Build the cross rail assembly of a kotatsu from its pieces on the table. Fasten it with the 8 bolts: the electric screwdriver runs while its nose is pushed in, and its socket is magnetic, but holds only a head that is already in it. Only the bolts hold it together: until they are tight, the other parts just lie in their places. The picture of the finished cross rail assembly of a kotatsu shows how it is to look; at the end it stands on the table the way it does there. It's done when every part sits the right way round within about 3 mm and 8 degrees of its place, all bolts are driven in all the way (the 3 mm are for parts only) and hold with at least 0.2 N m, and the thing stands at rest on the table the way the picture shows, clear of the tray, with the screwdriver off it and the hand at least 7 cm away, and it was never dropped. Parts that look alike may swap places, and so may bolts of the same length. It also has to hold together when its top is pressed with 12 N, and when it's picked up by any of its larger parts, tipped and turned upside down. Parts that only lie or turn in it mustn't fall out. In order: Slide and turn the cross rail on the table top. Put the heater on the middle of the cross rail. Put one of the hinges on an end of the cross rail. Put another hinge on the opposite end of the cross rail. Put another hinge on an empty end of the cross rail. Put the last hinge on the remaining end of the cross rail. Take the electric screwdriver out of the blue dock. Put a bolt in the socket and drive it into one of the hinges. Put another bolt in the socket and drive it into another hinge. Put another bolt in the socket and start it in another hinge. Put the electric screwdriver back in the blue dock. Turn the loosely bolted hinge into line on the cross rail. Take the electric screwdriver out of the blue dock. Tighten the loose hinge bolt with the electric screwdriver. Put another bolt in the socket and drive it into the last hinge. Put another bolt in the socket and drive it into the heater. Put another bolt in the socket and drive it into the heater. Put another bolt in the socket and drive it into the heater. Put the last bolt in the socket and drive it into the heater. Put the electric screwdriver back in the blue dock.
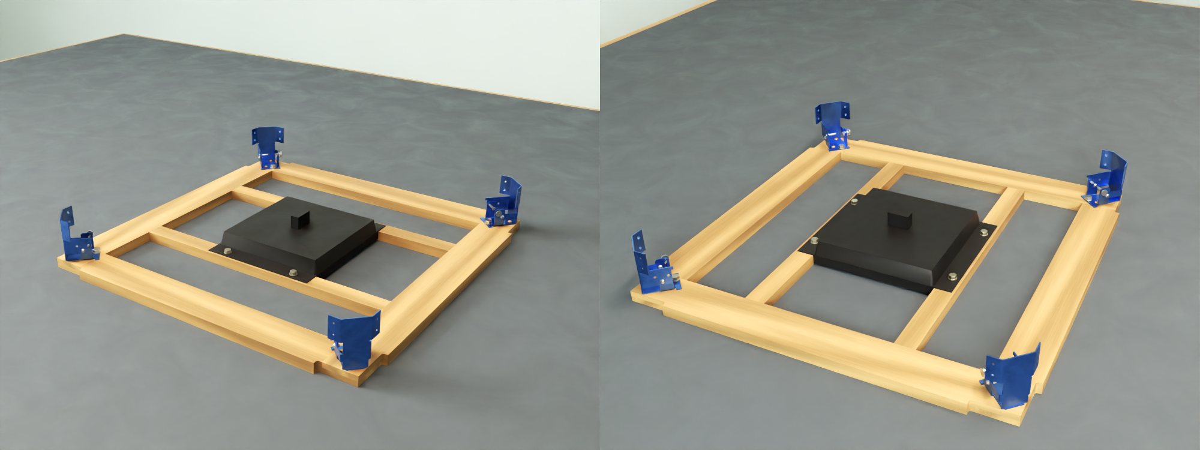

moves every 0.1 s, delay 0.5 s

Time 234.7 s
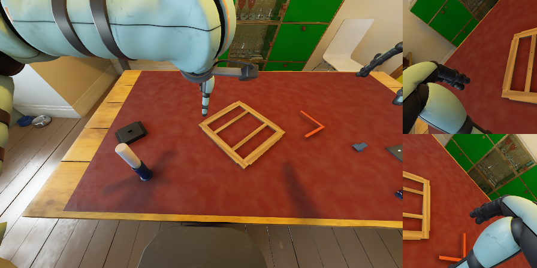C553 R590538313503600499499501600081t513490603i518589604m503589605e617504223 L499556324498600501498501400081t513510603i518411604m503410605e423515297 E502541

R499498498 L499499499
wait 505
E499500
E484500
E455500
E423500
E399500
E392500
E405500
E435500
hold
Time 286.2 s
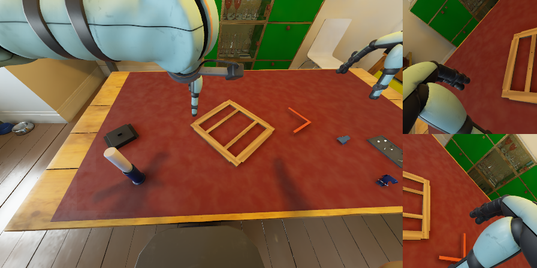C553 R576538326503600499483501599081t513490603i518589604m503589605e617504241 L484556323498600500514501401081t513510603i518411604m503410605e413515284 E492541

hold
hold
hold
L500498498
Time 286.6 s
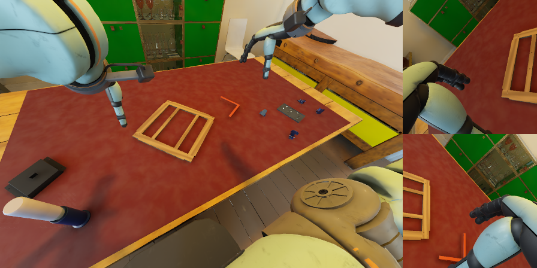C551 R530539349503600500445501583081t513490603i518589604m503589605e602505288 L447557310498600499552501415081t513510603i518411604m503410605e398515246 E468541

hold
hold
hold
hold
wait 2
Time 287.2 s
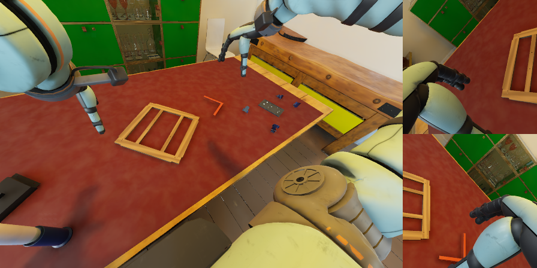C551 R524539351503600501441501581081t513490603i518589604m503589605e599505293 L444557307498600499556501417081t513510603i518411604m503410605e397516241 E466541

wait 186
E506501
E527504
E558508
E588512
E604514
E601514
E578511
hold
hold
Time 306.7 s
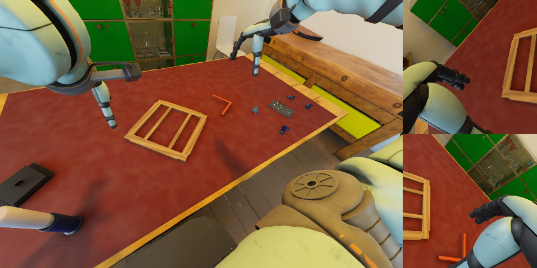C554 R548538343503600500458501591081t513490603i518589604m503589605e609504272 L460556317498600500539501408081t513510603i518411604m503410605e402514261 E477543

hold
hold
hold
hold
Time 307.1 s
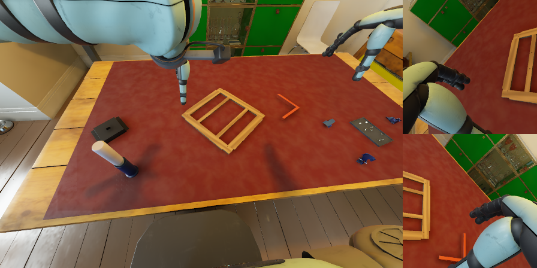C558 R585536319503600499494501600081t513490603i518589604m503589605e617502230 L494554325498600500503501400081t513510603i518411604m503410605e419513294 E499546

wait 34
R499498498 L499497499e500495498
R499492497e498492499 L499492498e501473488
R499486497501500500500e497485498 L499486497501500500500e502456479
R499486497e498484500 L498485497e504458480
R499493498500500500500 L499492499e504472486
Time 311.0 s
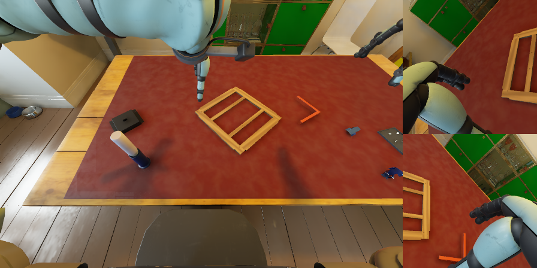C558 R587536317503600499496501600081t513490603i518589604m503589605e617502227 L496554325498600501501501400081t513510603i518411604m503410605e421513296 E500546

R500499500 L499500501e503488494
R500500502 L499501502499500500500
hold
hold
